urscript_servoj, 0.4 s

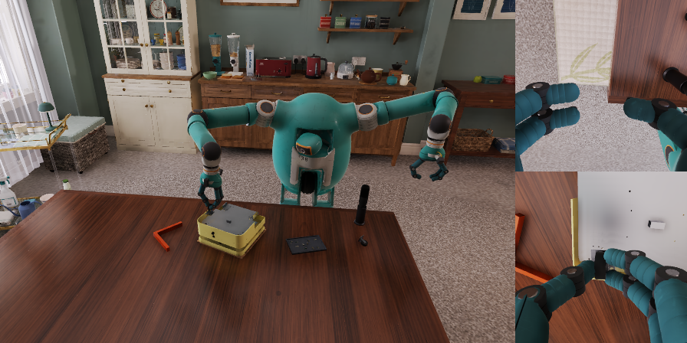R joints 64 82 -56 97 -93 86 135, 455 -418 174, 2 -7 -100, 26 96 -6, 6, tips 0 -12 145, 12 11 146, -12 10 147. L joints 73 111 -62 118 -72 84 -64, 330 440 275, 0 0 -100, 0 -100 0, 36, tips 0 28 130, 12 -26 131, -12 -26 130. Torso joints 482. Base. Camera 1596 -115 922, -89 -9 -46, -10 99 1
servoj([1.1148, 1.4281, -0.9860, 1.6927, -1.6183, 1.5054, 2.3603]) # right
rq_move(244) # right
set_thumb([0.000, -0.012, 0.145]) # right
set_index([0.012, 0.011, 0.146]) # right
set_middle([-0.012, 0.010, 0.147]) # right
servoj([1.2692, 1.9426, -1.0906, 2.0548, -1.2606, 1.4609, -1.1168]) # left
rq_move(182) # left
set_thumb([0.000, 0.028, 0.130]) # left
set_index([0.012, -0.026, 0.131]) # left
set_middle([-0.012, -0.026, 0.130]) # left
set_torso([0.482])
set_base([0.000, 0.000, 0.0000])

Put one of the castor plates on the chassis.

servoj([1.0742, 1.4021, -1.0014, 1.6427, -1.6585, 1.4530, 2.4450]) # right
rq_move(255) # right
set_thumb([0.000, -0.002, 0.141]) # right
set_index([0.012, 0.002, 0.143]) # right
set_middle([-0.012, 0.001, 0.143]) # right
rq_move(181) # left
set_thumb([0.000, 0.027, 0.130]) # left
